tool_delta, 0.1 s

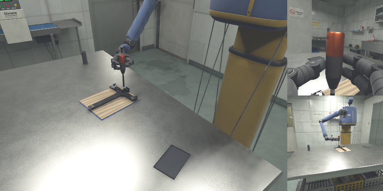R -130 478 1088, 12 -5 -99, -99 1 -12, 29, tips 0 -29 176, 15 23 178, -15 23 178. Base. Camera 669, 0 54 84, 100 0 0

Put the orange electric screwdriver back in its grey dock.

R511499501500500500485t500519494i500485495m500484494
